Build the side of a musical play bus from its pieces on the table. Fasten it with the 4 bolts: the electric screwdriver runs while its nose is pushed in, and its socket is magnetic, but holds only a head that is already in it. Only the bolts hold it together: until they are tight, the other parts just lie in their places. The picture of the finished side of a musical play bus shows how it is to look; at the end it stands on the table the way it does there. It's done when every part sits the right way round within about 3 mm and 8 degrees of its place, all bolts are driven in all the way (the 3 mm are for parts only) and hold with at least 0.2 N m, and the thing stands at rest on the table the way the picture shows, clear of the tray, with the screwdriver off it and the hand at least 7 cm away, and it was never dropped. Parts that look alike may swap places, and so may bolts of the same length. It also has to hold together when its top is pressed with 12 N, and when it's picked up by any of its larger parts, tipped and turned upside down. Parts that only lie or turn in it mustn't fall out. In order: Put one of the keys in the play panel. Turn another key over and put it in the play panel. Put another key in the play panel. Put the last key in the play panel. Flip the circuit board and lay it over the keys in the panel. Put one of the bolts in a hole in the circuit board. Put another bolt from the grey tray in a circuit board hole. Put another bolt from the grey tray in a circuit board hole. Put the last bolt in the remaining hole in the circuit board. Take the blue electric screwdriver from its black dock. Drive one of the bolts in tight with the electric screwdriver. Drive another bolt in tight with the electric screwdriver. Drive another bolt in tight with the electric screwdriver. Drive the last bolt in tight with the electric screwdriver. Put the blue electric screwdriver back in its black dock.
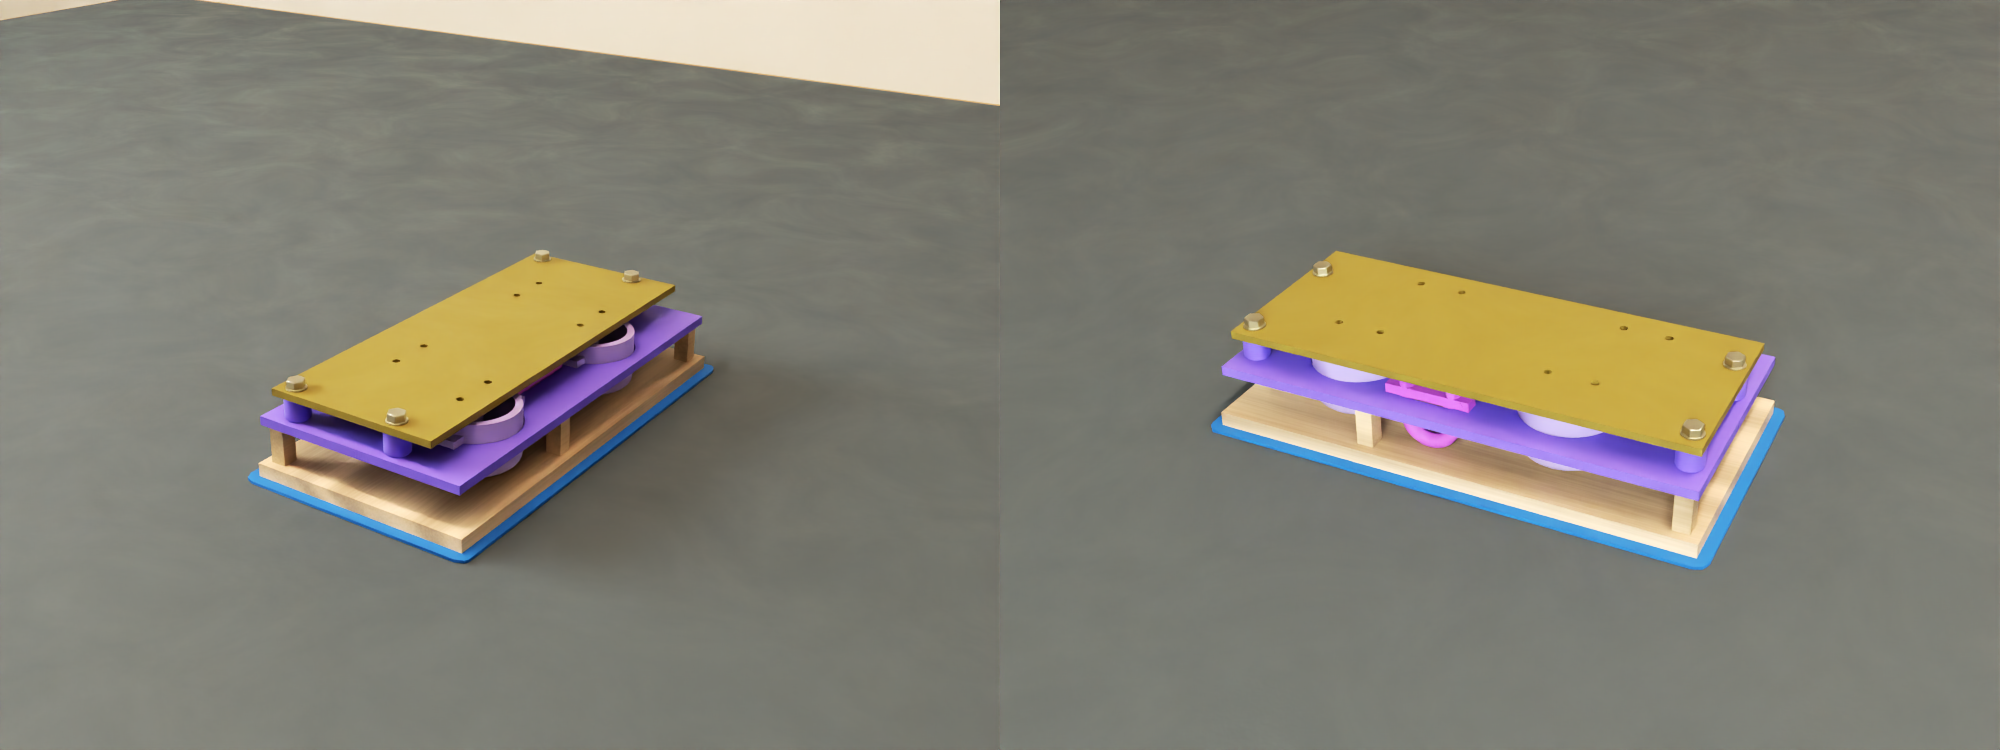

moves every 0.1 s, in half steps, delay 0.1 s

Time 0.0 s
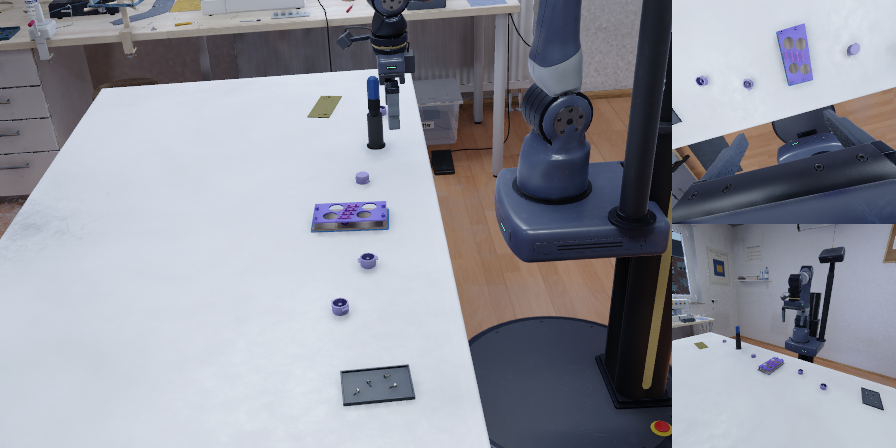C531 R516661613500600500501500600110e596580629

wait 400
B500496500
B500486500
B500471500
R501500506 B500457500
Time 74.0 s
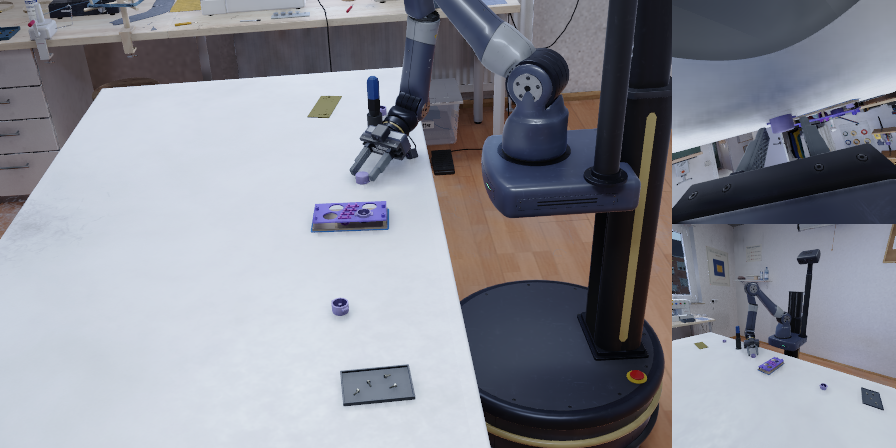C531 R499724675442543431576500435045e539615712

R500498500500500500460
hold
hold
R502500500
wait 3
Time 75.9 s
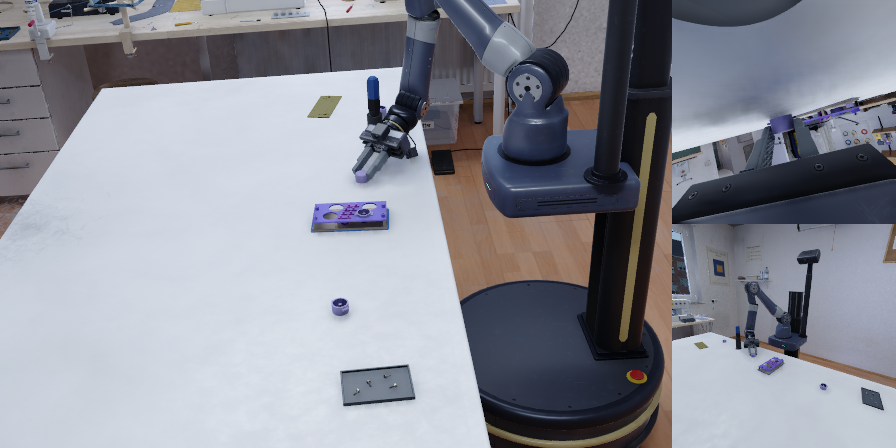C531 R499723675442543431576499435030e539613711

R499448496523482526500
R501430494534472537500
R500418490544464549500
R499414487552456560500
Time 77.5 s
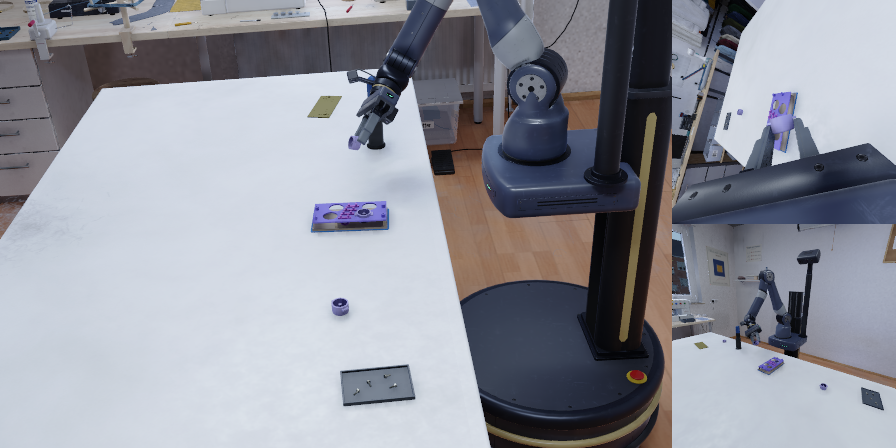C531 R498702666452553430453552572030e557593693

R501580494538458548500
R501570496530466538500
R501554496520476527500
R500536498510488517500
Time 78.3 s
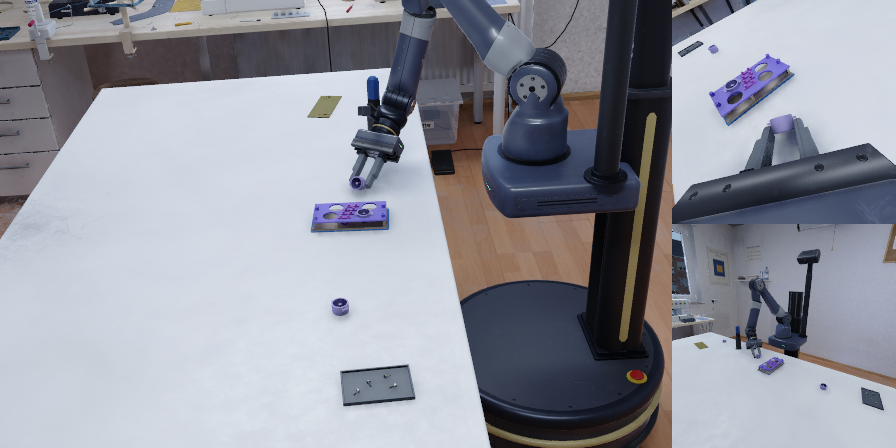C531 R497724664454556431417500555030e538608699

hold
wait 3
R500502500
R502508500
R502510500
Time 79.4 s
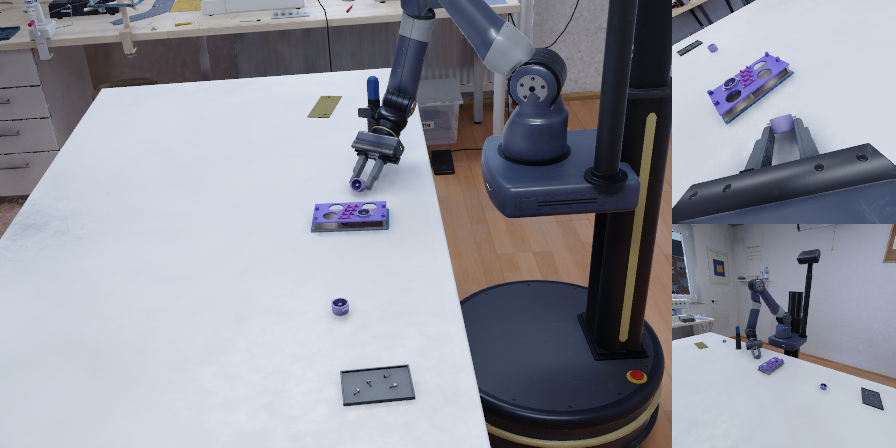C531 R497725664454556431417500555030e537609700

hold
hold
hold
R500500500500500500522
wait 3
R502498500
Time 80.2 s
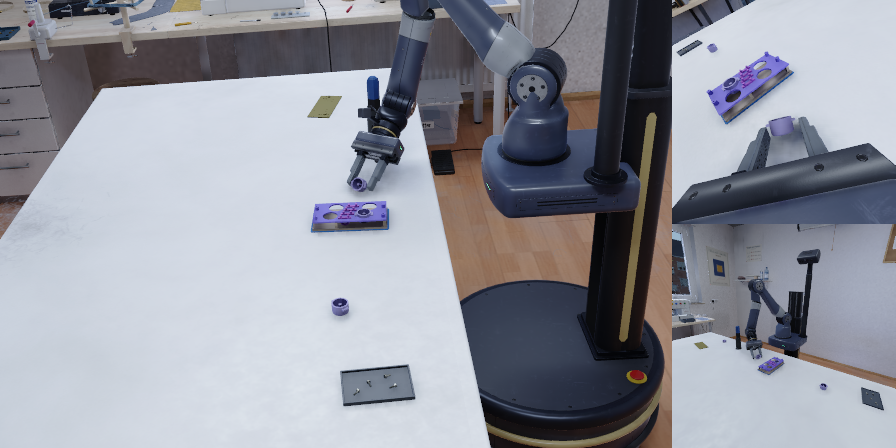C531 R497725664454556431417500555048e537609700

hold
hold
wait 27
R502498500
R502494500
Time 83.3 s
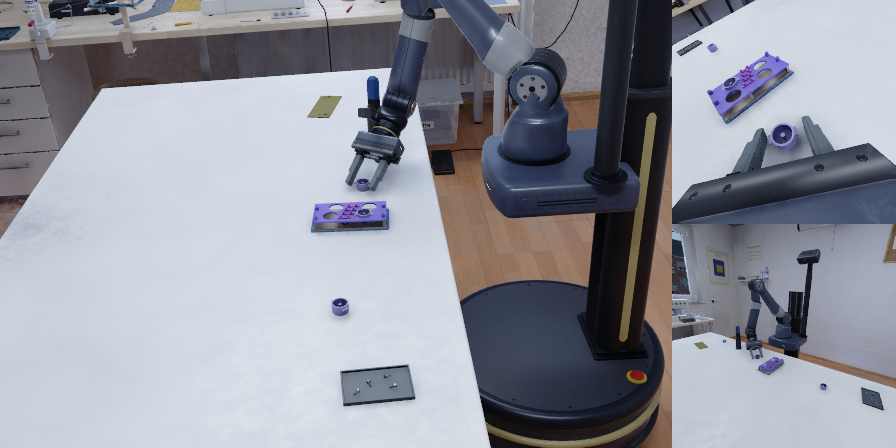C531 R497725664454556431417500555052e537609700

R502490500
R500486500
R500480500502498500500
R502474499504492501500
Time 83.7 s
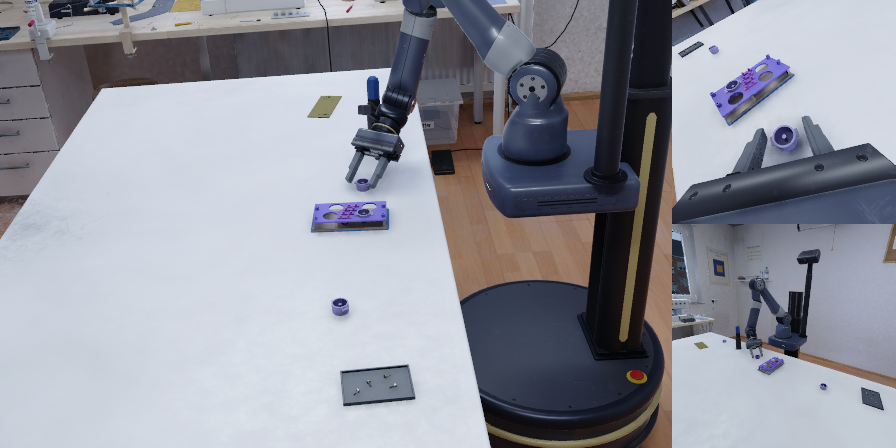C531 R497723664454556431417500555052e539608699

R504470499506484501500
R505468497510474500500
R507464496516462502490
R509464496522452503500
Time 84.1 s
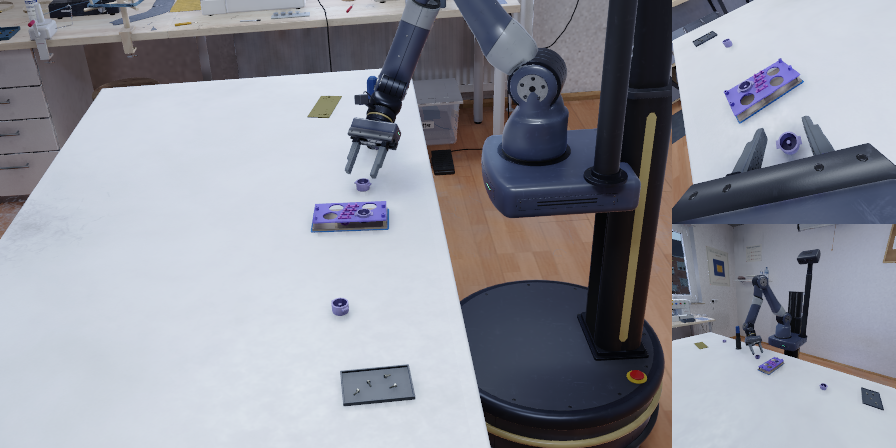C531 R498716664465560428409497542052e544602696

R509466498528444505500
R508472500534440506500
R508480502535438506500
R508488502537436509500
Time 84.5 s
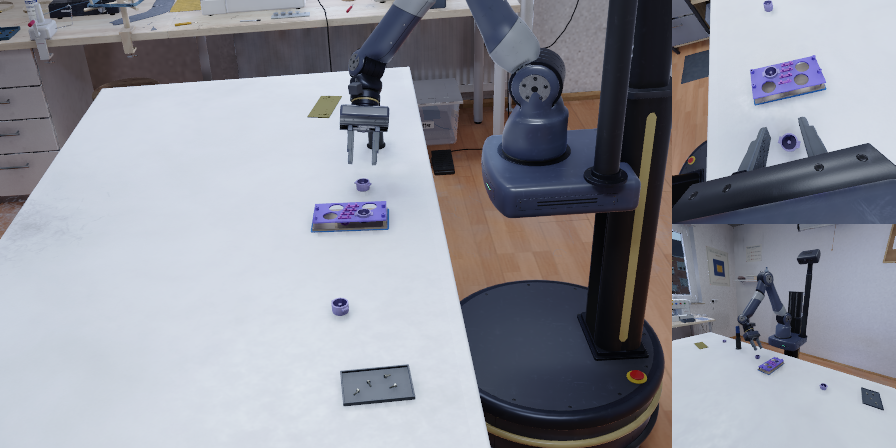C531 R500710663492575434401488499042e550596689

R505496503540436512500
R505502505542438514500
R503510507543438518500
R498520508542440520500
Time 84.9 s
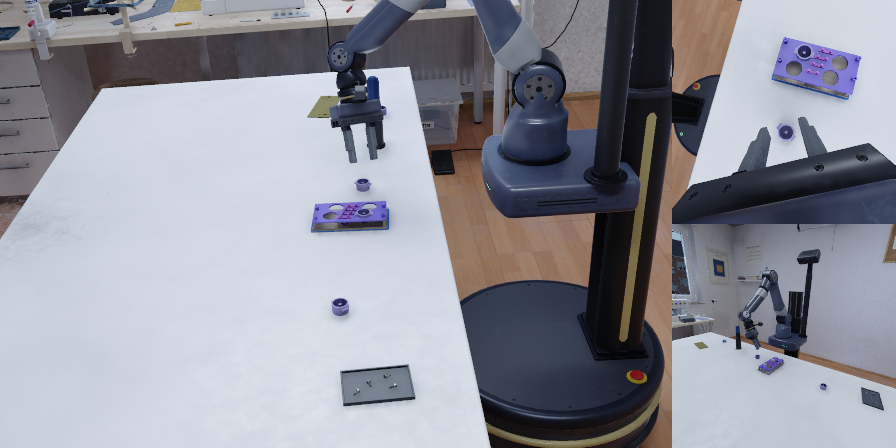C531 R501709664510592461415488449042e552594681

R498526508540446520500
R496528507536452521500
R496524507529462517500
R497518503520476513500
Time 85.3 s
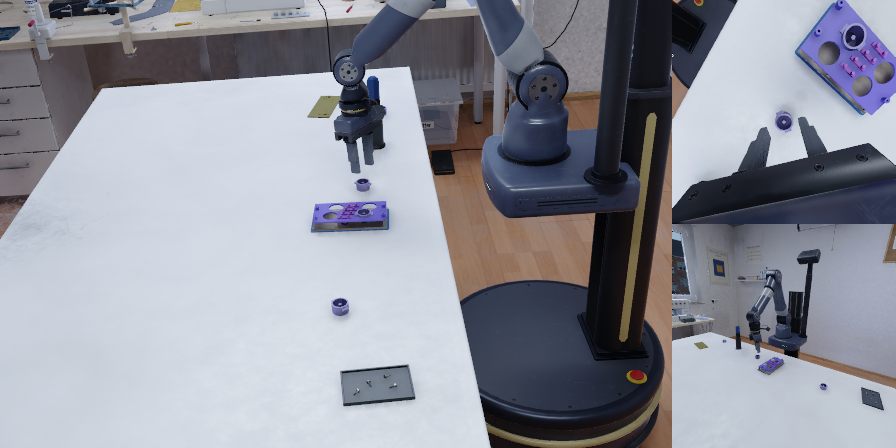C531 R500715666505600493443497418042e553593673

R500510502511486507500
R501504502
hold
hold
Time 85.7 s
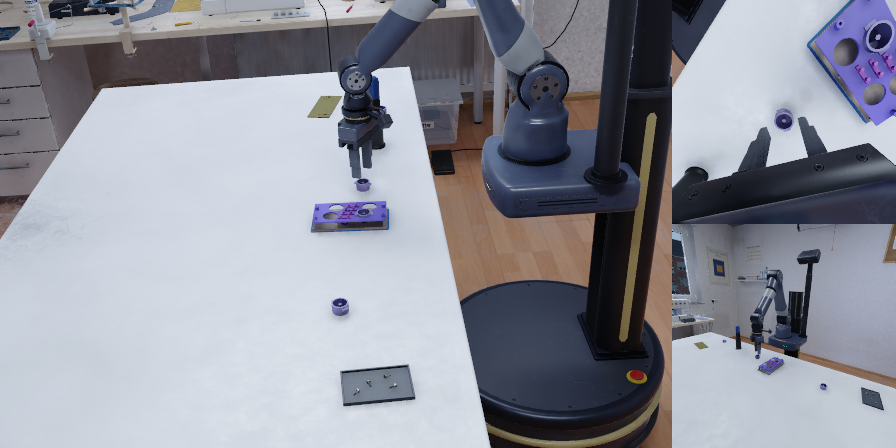C531 R499717666501600500451500413042e552593670

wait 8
R500504500
R500514500
R500522502
R500528502
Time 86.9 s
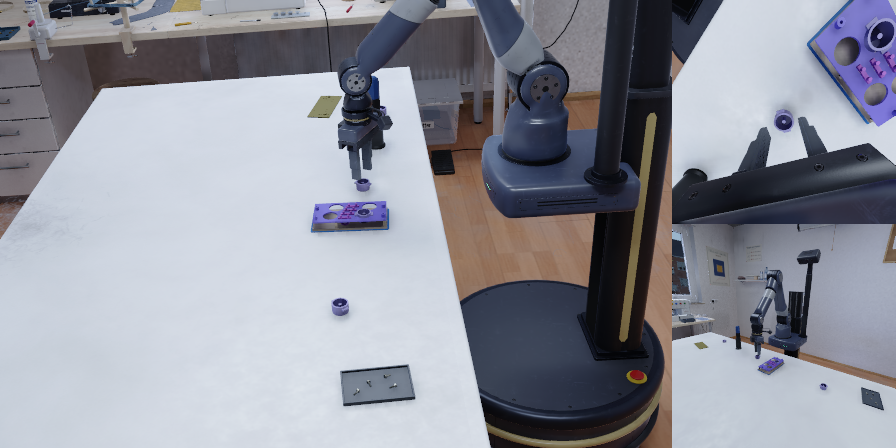C531 R499719666501600500451500413042e551594670

R501526502
R500516500
R502506500
R502502500
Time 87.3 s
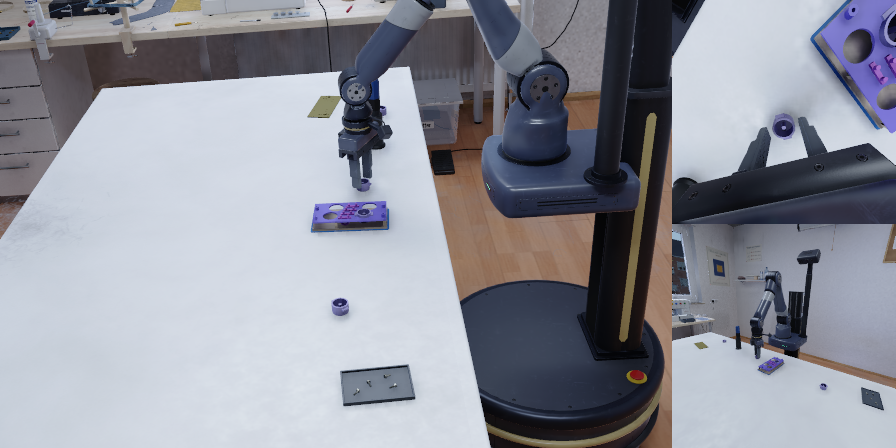C531 R499724666501600500451500413042e547596670

hold
hold
R500498500500500502460
R500498500500500502460
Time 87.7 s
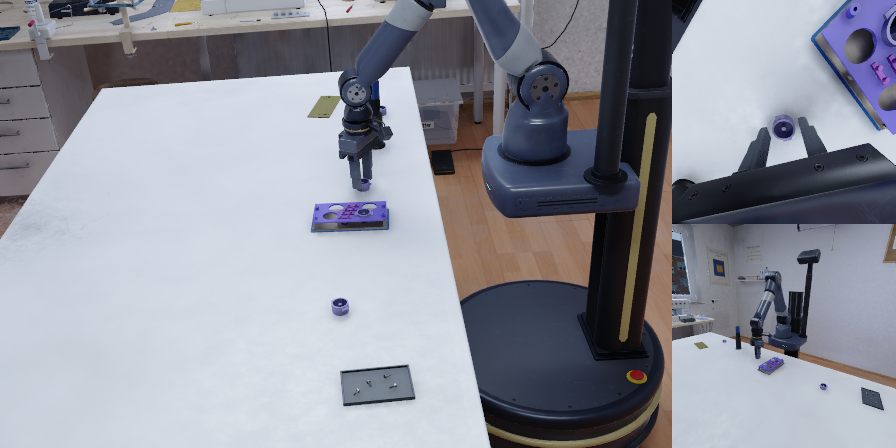C531 R499724666501600500451500413042e547596670

R502498500500500500460
hold
hold
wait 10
R501496502
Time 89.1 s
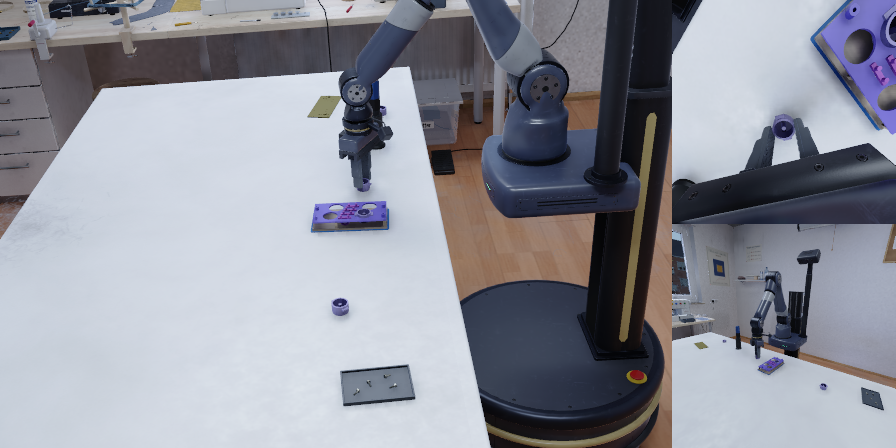C531 R499724666501600500451500413030e547596670

R501492502
R500490500
R497486493500496500500
R494480484500492500500
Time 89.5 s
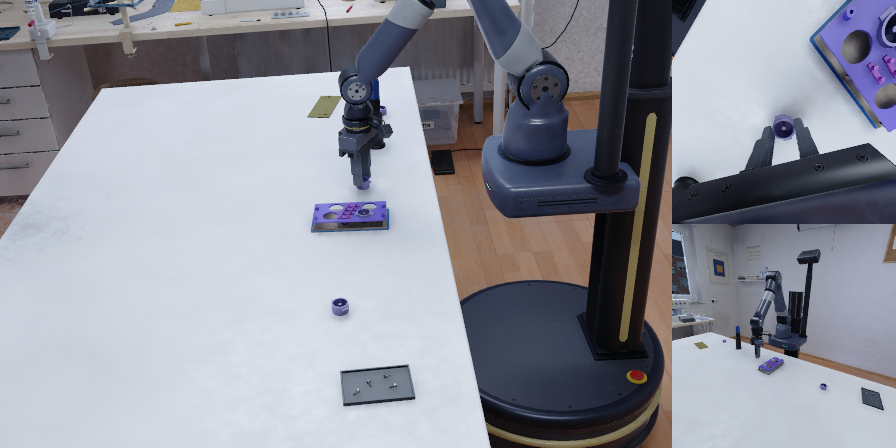C531 R499723666501600500451500413030e548596670

R487470470500488500500
R478464454500480500500
R471464440500474500500
R464468428500468500500
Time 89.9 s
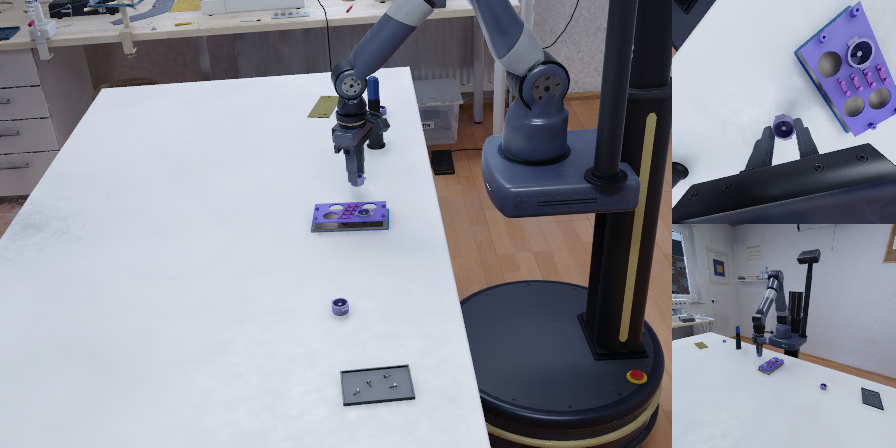C531 R496717660501600500459500409030e550594667

R461480423498466500500
R462490427498468500500
R469502439498472500500
R477512451500478502500
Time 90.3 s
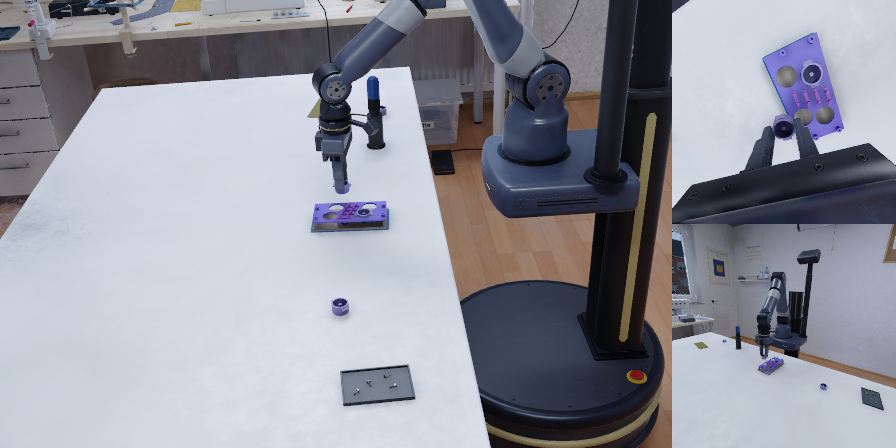C531 R488713644501600500483501402030e548597660

R486516472500488502500
R495514488500494502500
R500510498
R502506500
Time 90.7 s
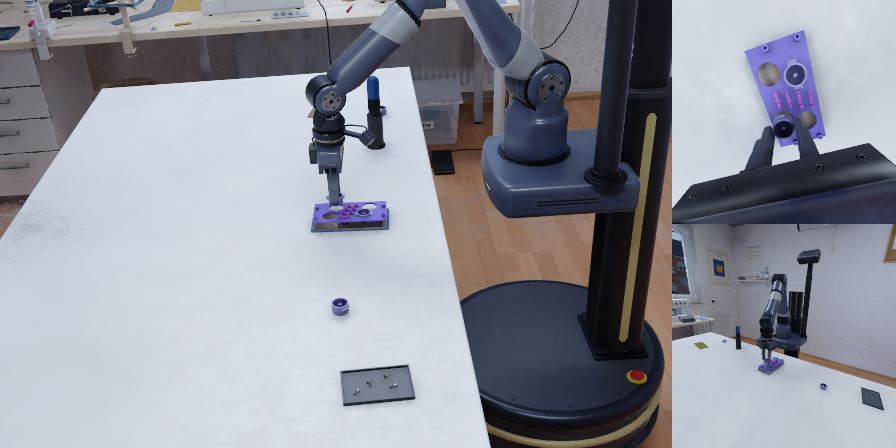C531 R484716636500600500494500400030e544601656

hold
hold
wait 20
R500502500
R500504500
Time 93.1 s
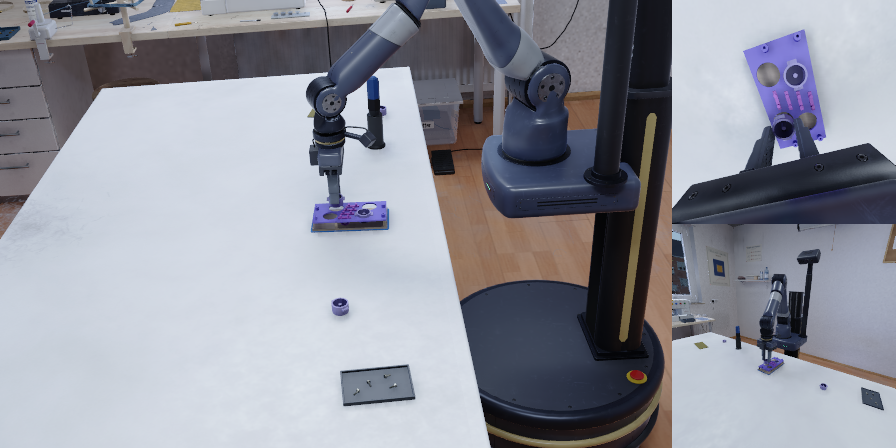C531 R484717636500600500494500400030e544601656

R500504502
R501502502
hold
R500498500
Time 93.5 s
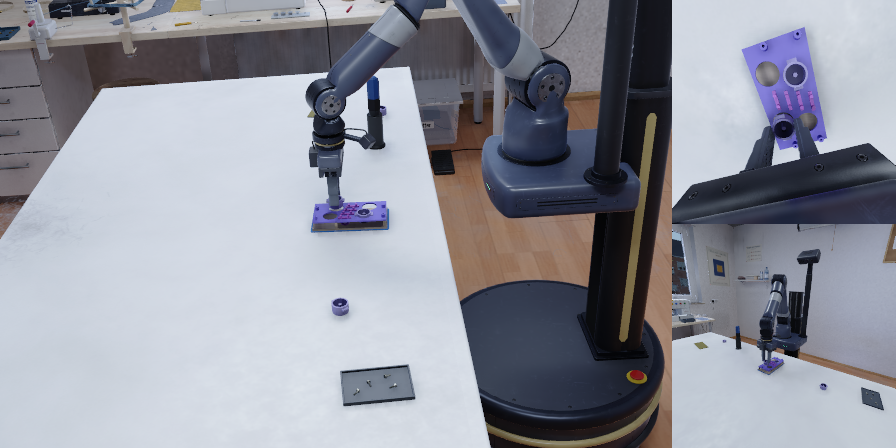C531 R484718636500600500494500400030e543602656

hold
R502498500
R503500503
hold
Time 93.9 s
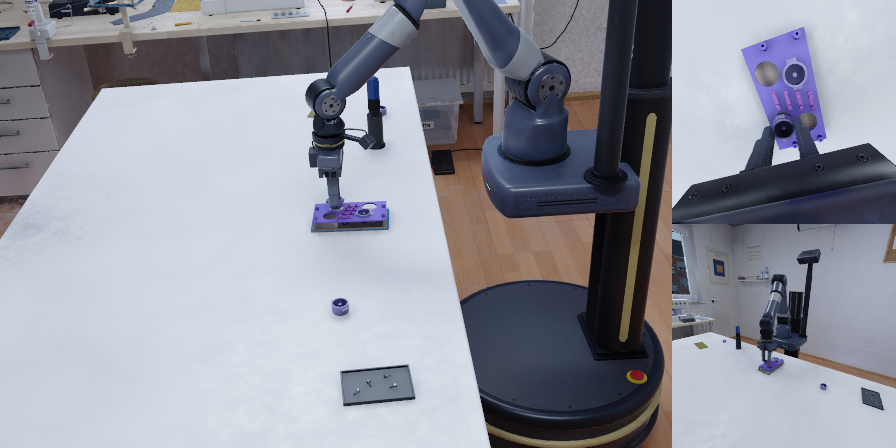C531 R484718636500600500494500400030e543602655

R501498502
R500498502
R500500500
R502504500
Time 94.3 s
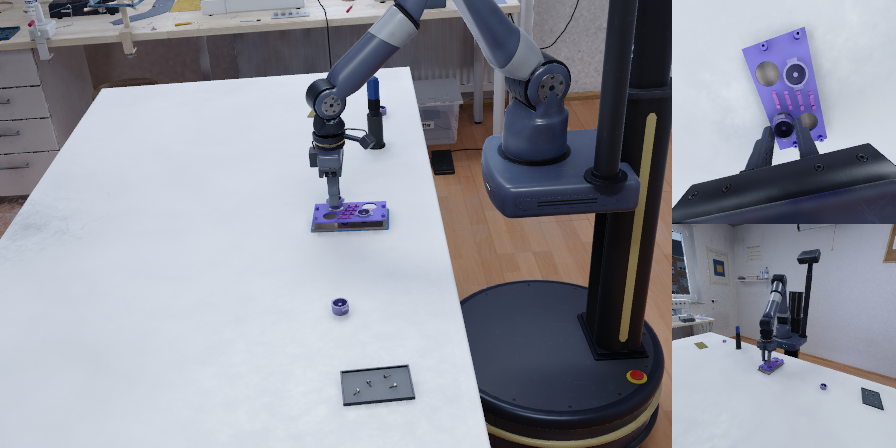C531 R484718636500600500494500400030e543602656

R502504500
R501504502
R501504502
R502504500
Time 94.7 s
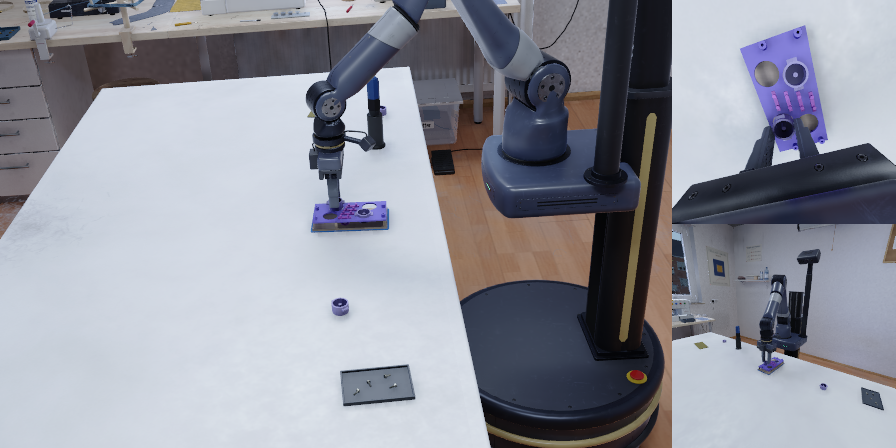C531 R484719636500600500494500400030e542602655

hold
R502502500
hold
hold
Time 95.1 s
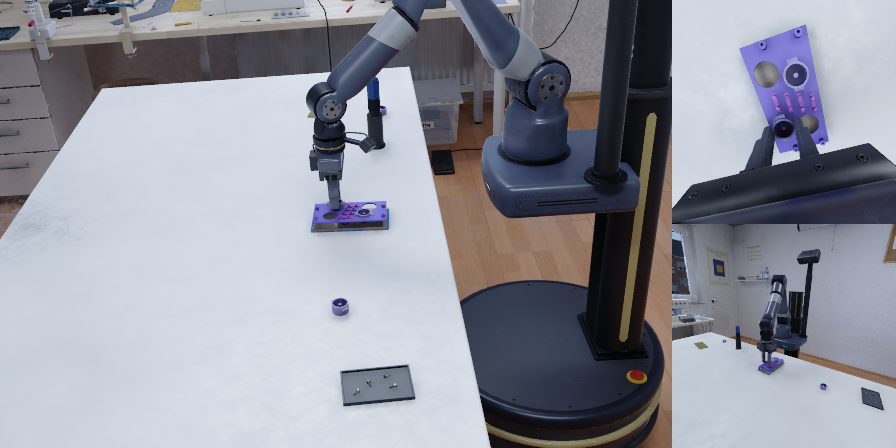C531 R484720636500600500494500400030e542603655

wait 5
R502500500
R501504502
R501510502
R501512502
hold
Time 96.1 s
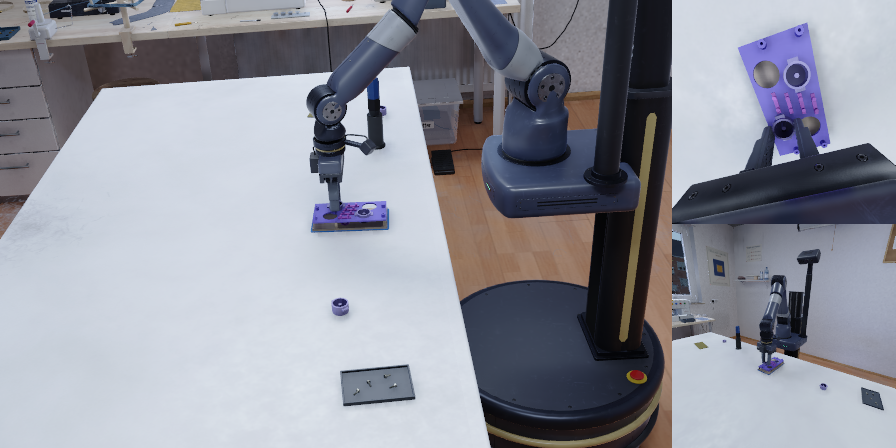C531 R484721636500600500494500400030e541603655

R500500500
R500500500
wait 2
R501500502500500500514
R501500502500500500504
hold
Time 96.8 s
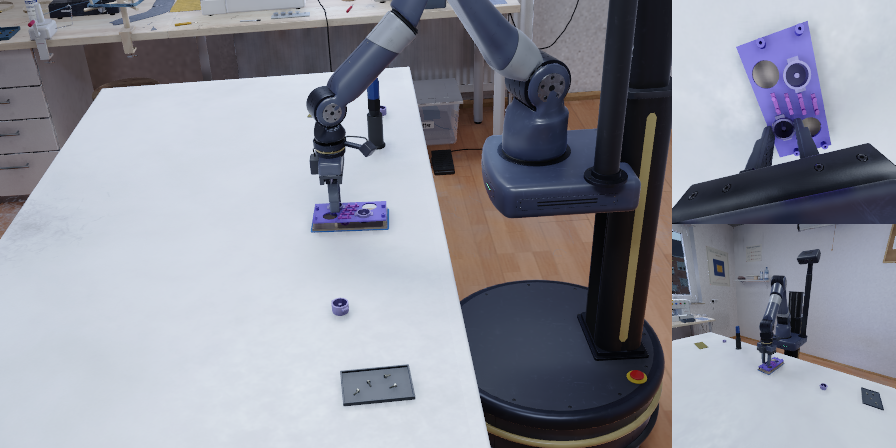C531 R484722636500600500494500400032e541604655

hold
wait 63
R502498500
R500494500
R500490500
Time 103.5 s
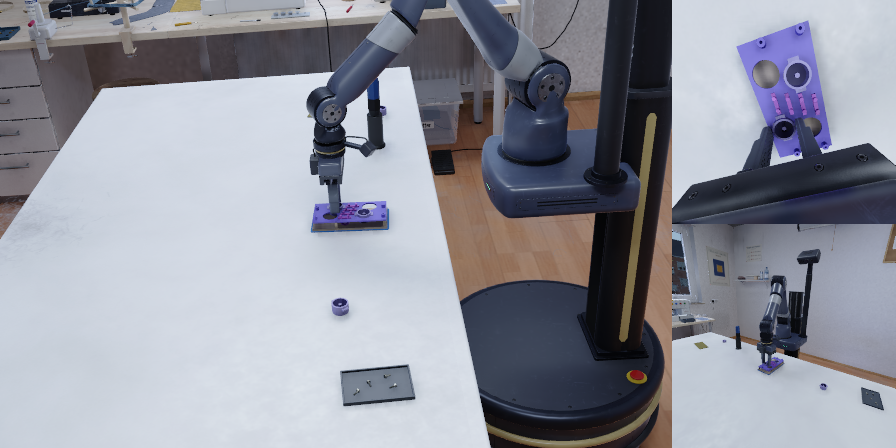C531 R484722636500600500494500400034e541604655

R502486500
R504482493
R502478482498502500508
R503476462500506500500
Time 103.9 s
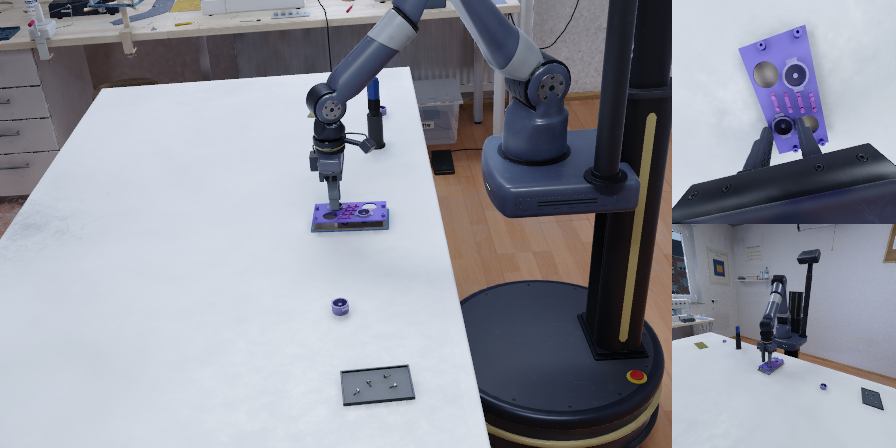C531 R484720636500600500494500400034e542602655

R504474439500510500500
R505478419500512500500
R506482407500516500500
R507486401500516500500
